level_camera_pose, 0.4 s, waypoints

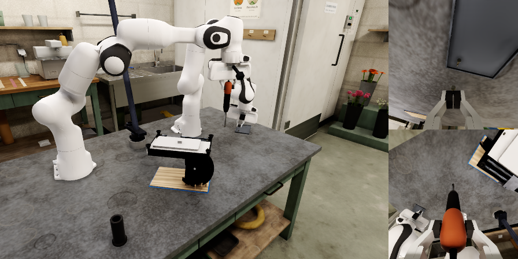R 159 245 1038, 0 100 0, -94 0 -34, 34. L 309 589 1411, -20 97 -17, 97 17 -16, 2. Camera 649, 1 41 91, 100 -2 0
R540561509500600500406500466034 L577647603480597483597517484002

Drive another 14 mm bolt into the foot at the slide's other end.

R545570516501600498407501464000 L573645592471591471591535520000
